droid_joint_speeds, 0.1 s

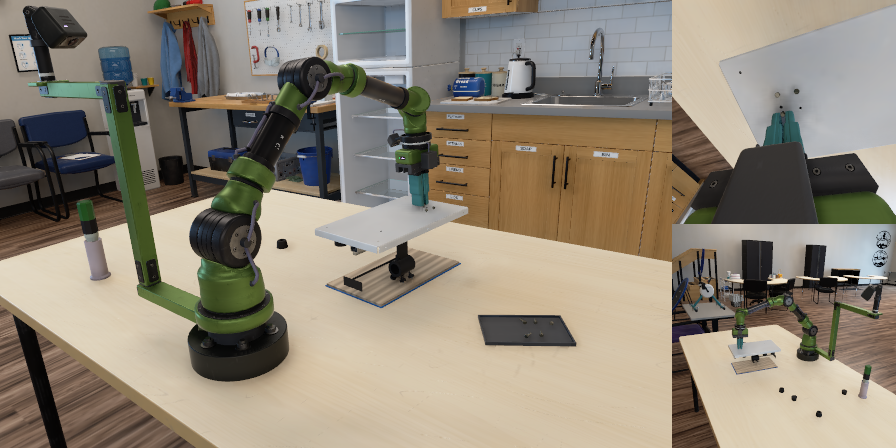R joints -1 38 -8 72 -22 82 71, 517 -46 913, 3 -5 -100, -98 17 -3, 6. Camera -481 -666 1258, 71 63 -32, 65 -76 -6

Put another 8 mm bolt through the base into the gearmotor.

[0.00, 0.00, 0.00, 0.00, 0.00, 0.00, 0.00, 0.96]
